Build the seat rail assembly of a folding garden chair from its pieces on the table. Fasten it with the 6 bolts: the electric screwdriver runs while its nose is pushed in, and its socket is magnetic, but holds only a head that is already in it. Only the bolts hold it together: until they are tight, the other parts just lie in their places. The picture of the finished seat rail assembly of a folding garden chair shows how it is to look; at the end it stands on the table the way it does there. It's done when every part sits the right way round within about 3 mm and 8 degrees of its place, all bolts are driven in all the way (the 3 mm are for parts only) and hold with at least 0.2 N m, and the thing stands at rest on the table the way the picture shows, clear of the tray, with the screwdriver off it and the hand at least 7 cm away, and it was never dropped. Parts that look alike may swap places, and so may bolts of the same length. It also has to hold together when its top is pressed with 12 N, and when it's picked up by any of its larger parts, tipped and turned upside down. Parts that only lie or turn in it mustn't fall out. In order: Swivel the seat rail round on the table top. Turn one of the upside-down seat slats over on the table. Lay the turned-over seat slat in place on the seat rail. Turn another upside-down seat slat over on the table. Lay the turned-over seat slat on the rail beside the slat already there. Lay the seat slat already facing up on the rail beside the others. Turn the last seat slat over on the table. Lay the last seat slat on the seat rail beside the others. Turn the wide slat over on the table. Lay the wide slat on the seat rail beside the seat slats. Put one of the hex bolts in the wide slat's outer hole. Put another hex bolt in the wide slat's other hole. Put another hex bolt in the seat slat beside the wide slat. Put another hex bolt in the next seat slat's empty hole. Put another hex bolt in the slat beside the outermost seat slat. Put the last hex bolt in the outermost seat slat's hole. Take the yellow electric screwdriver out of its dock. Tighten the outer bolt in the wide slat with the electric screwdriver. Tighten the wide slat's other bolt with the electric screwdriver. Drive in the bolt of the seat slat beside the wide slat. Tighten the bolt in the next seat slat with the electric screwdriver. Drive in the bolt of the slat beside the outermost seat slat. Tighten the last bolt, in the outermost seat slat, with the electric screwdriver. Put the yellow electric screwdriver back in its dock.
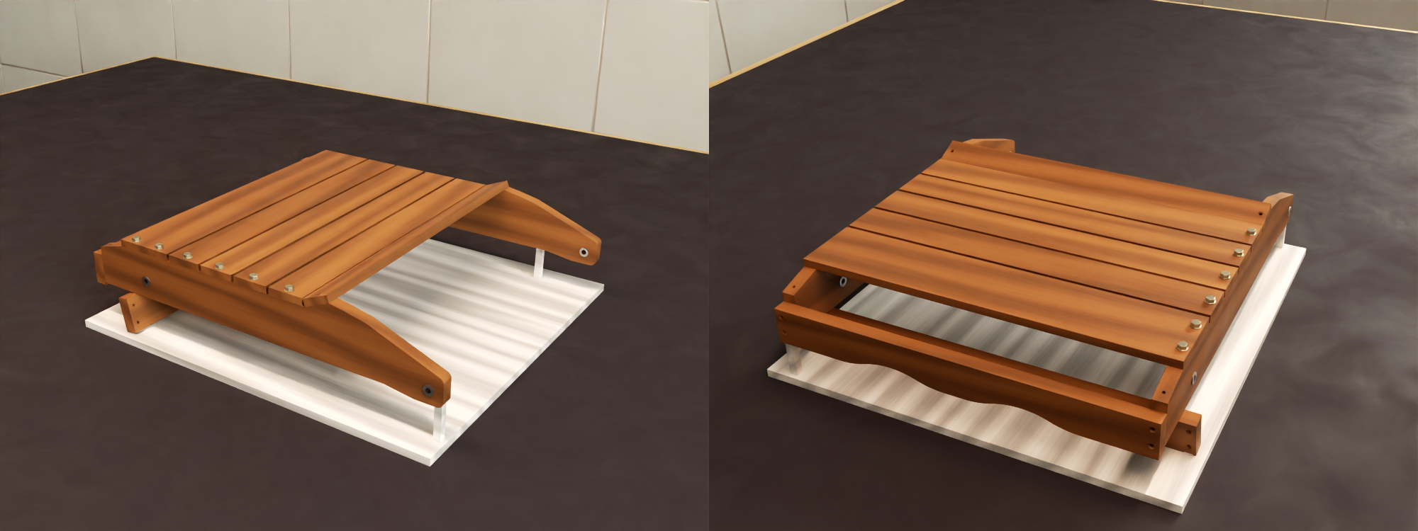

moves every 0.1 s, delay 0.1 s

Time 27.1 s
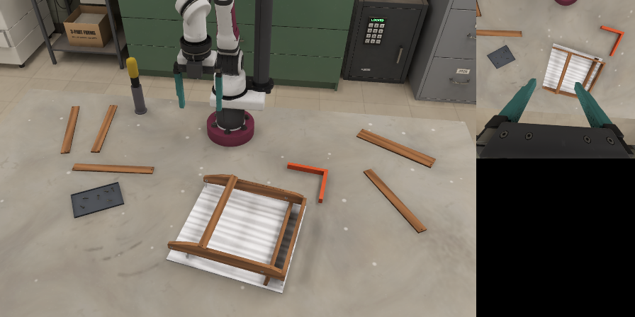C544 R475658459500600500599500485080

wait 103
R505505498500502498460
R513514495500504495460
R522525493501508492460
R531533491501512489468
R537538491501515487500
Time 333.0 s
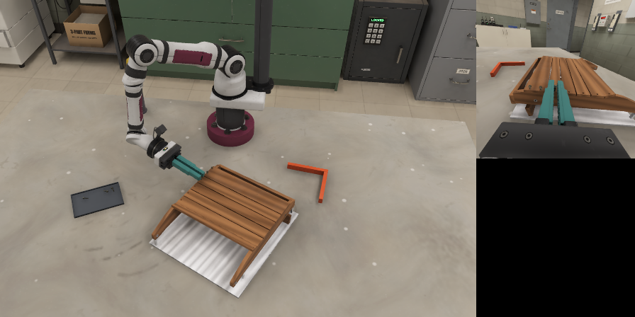C544 R472727468582516445444503417006

R500502500
R500502500
hold
hold
hold
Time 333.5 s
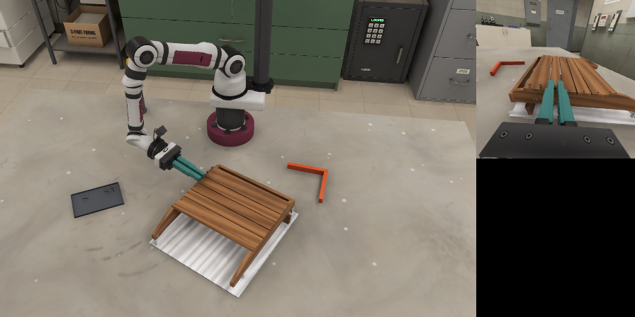C544 R472728468582516445444503417006

hold
hold
hold
hold
R500500500500500500514
R500500500500500500508
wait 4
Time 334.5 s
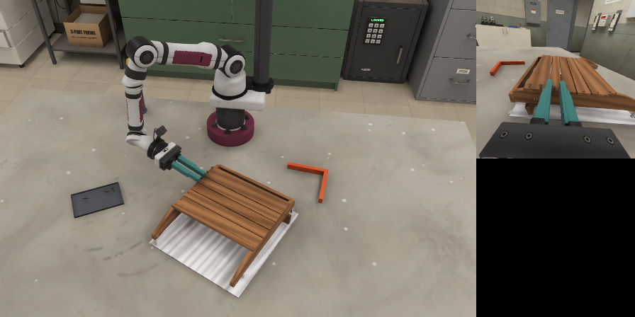C544 R472728468582516445444503417014

hold
hold
hold
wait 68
R500500500500500500504
R501492501500499501500
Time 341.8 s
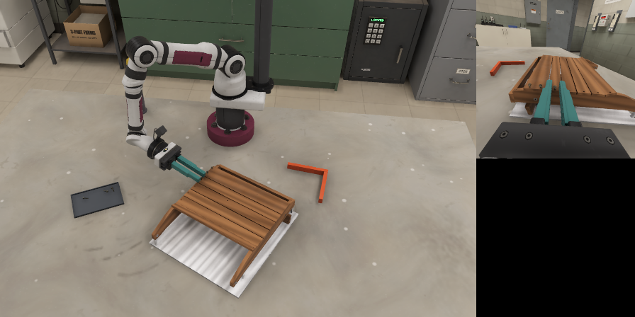C544 R472728468582516445444503417014

R501481504500497503500
R499482514501491511500
R497492526502484519500
R492501533503480525500
R485507535503479527500
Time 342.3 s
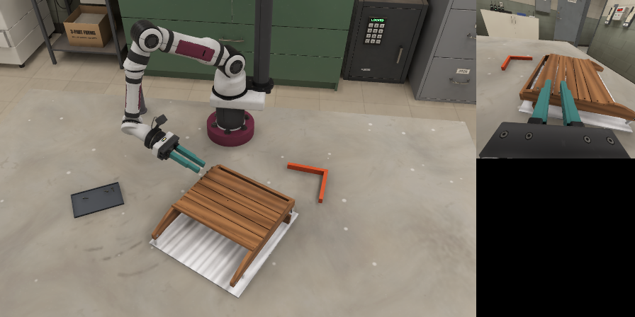C544 R471722474585529456455496411018

R477509534504480528500
R470508531504481529500
R463504529503481530500
R457501527503482531500
R451498524503484532500
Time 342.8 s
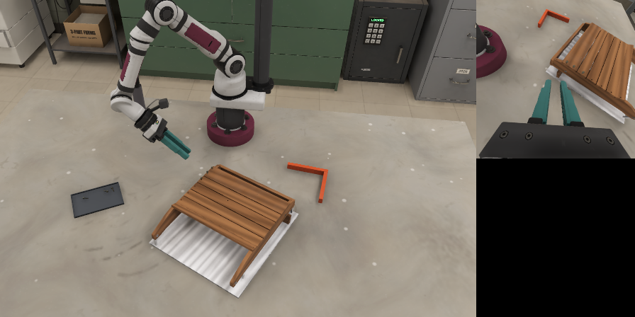C544 R458725491568572485493487401018

R446495521503484532500
R442491517503484531500
R440488514503485530500
R440486510503486529500
R440485507503486528500
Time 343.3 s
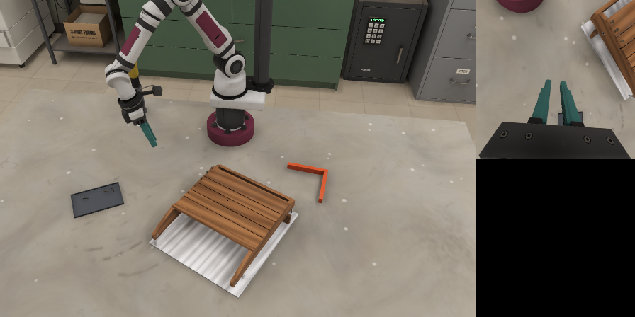C544 R430721500522598501526495404018

R440484502502485527500
R440482498502484527500
R441482493503484526500
R442482489503483525500
R443481483502481524500
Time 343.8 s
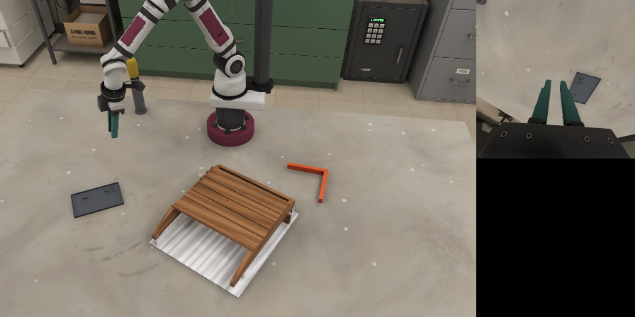C544 R399712500475597504549516414018

R446481477502479523500
R450480470501477522500
R455479464500475522500
R462479458500473521500
R470480452500471519500
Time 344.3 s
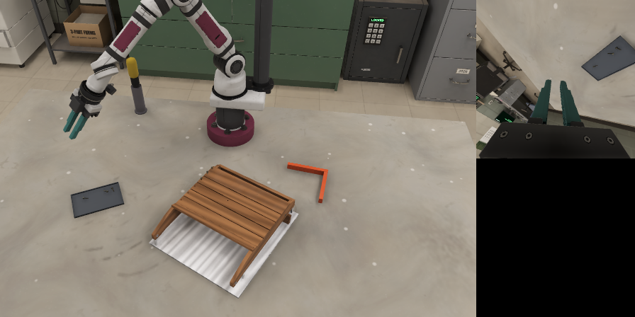C544 R373702486441580488567541438018

R481482448501469517500
R490485447501468515500
R499489448502467512500
R506495449503466510500
R514502453504465507500
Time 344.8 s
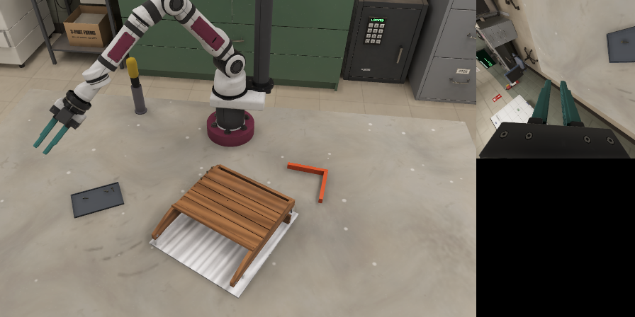C544 R365695460437563455576562480018

R520509458506466505500
R525515466508466504500
R528522473510466502500
R528528483512467501500
R527532491515468501500
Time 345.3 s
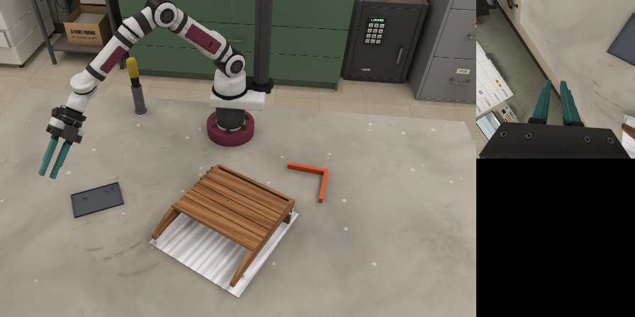C544 R376700440467566433566567534018

R524537501518470500500
R518540511520472500500
R510541520522474501500
R503541527523475502500
R496540534526478503500
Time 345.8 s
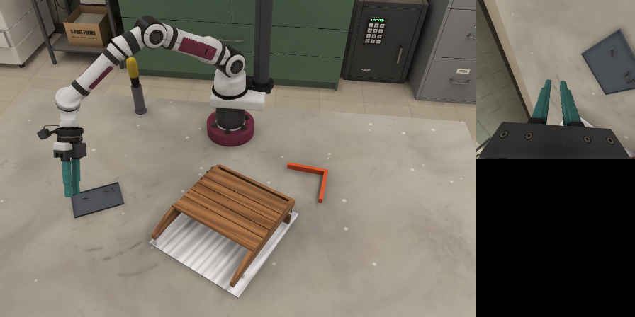C544 R386720441499586450533548581018

R489537541528481504500
R485533542526485505500
R484529538523489506500
R488527526516493504500
R494525512508497502500
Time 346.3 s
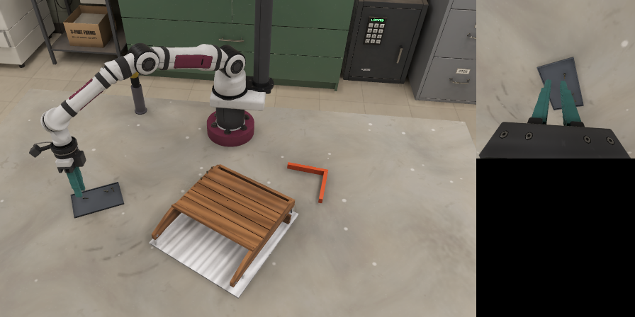C544 R381739460502600494501506600018

R499517502
R500507499
R500502499500500501500
hold
hold
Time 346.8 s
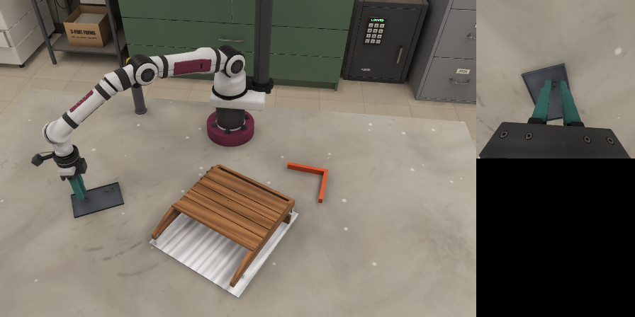C544 R379746463500600501498499600018

hold
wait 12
R500500500500501500492
R499503499500502500500
R499505499500503500500
R500506499
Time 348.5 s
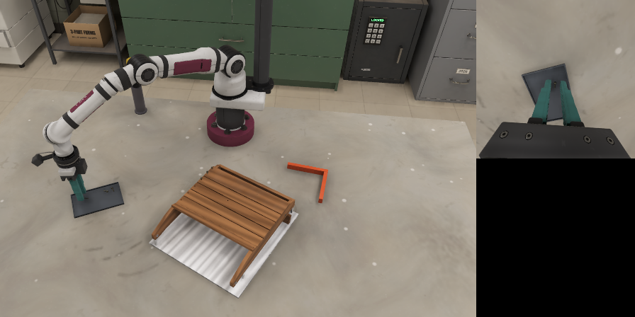C544 R379747463500600501500499600017

R500505500500501500500
R500504500
R500503500
R500503500
R500502500
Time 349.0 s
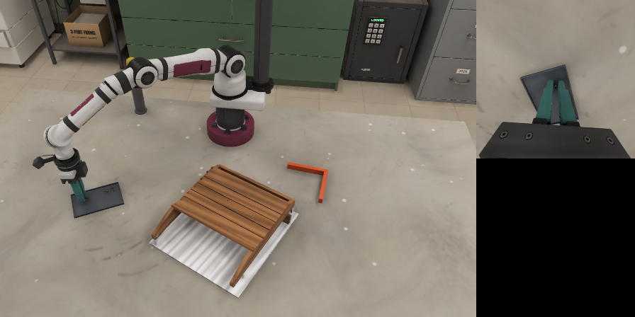C544 R379749463500600501502499600010

R500503500
R500504500
R500500500
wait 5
R500500500500500500490
hold
hold
hold
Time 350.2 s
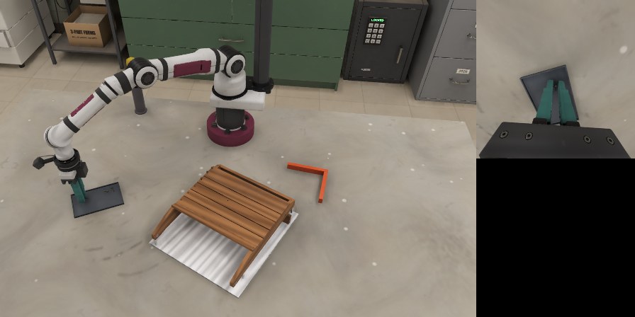C544 R379749462500600501502499600006

hold
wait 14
R500494500
R501483499499500500500
R505473490494503499500
R511468474485507496500
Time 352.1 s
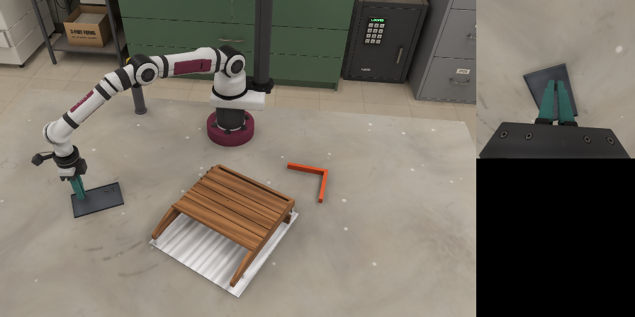C544 R379744462500600499502501600006

R515466461478511495500
R516465455473516495500
R512462457472519495500
R504459463472522496500
R496458470474524497500
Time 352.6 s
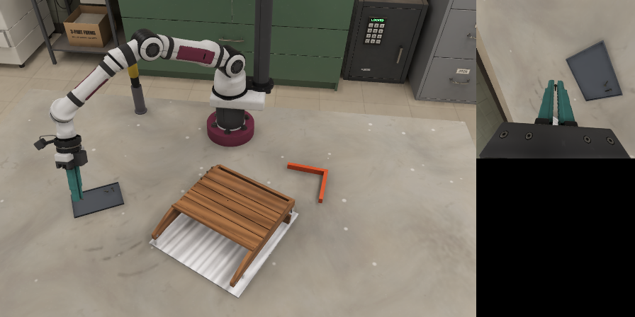C544 R386725443501591458529540587006

R488458478476526498500
R482459487479528499500
R476462496481529499500
R472466505484530499500
R470471514487532499500
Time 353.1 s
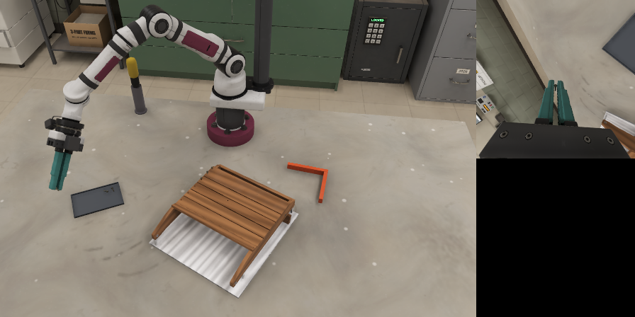C544 R377704436474569432564565541006

R471476523489533498500
R474481531491533497500
R478487538493533495500
R483494543494533493500
R489500546495534492500
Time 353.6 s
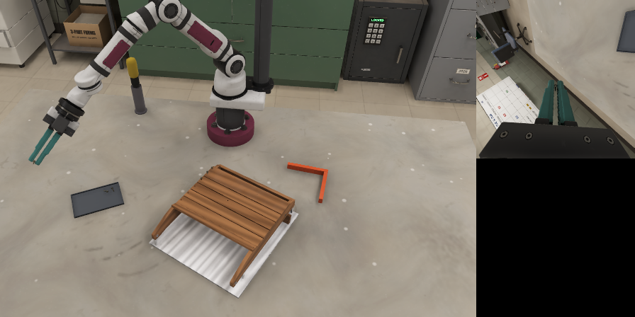C544 R364694452441560446577563486006

R497506548497533489500
R507512549499532486500
R518518549500531483500
R529521546500529482500
R537521542499528480500
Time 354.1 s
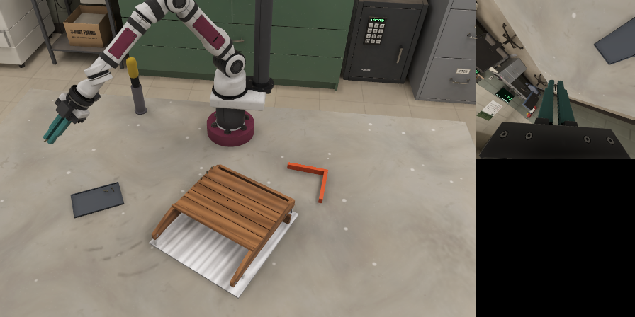C544 R367699478435573481567544440006

R543521536499526478500
R549520528499523477500
R553519521499521476500
R555519515498519475500
R556518509498517475500
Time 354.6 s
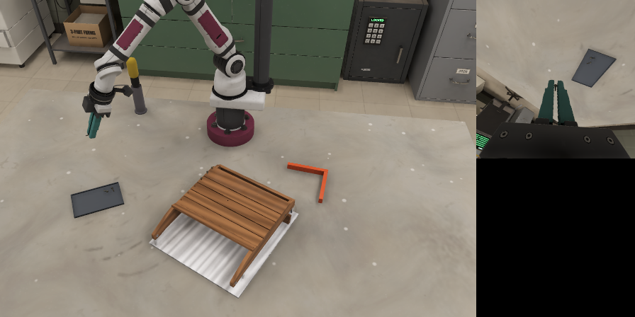C544 R391709494465594502547519414006

R558518504498516474500
R558518499497515473500
R559517494497514472500
R558514490497513472500
R558512487497513471500
